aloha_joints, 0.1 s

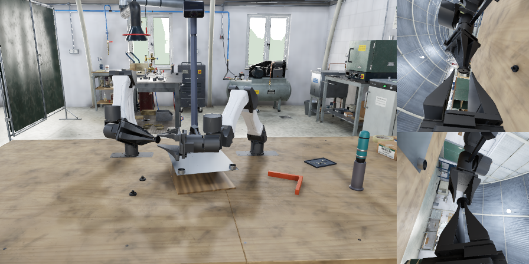R joints -1 6 142 -66 40 67, 444 -152 195, 66 75 9, -41 26 87, 7. L joints 30 46 79 -35 28 88, 460 -129 196, -3 -100 0, 3 0 -100, 34. Camera 1451 -45 502, -96 4 -27, 4 100 0
[0.525, 0.803, 1.376, -0.606, 0.495, 1.540, 0.45, -0.023, 0.102, 2.484, -1.152, 0.701, 1.177, 0.10]

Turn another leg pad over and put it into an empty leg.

[0.525, 0.803, 1.377, -0.609, 0.495, 1.541, 0.45, -0.023, 0.102, 2.484, -1.152, 0.701, 1.177, 0.05]
